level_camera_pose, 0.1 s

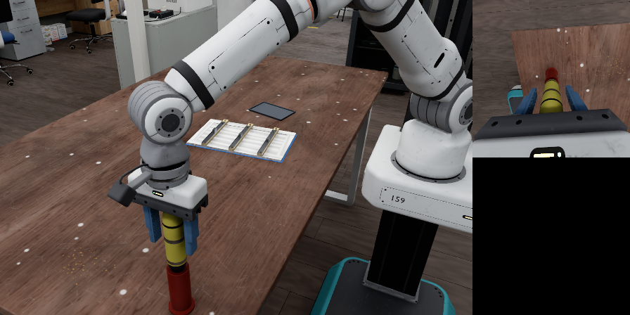R -102 438 483, 0 100 0, -90 0 43, 58. Base. Camera 603, 0 51 86, 100 0 0
R474609371500600500410500543058 B500500500

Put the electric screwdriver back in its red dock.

R474602371
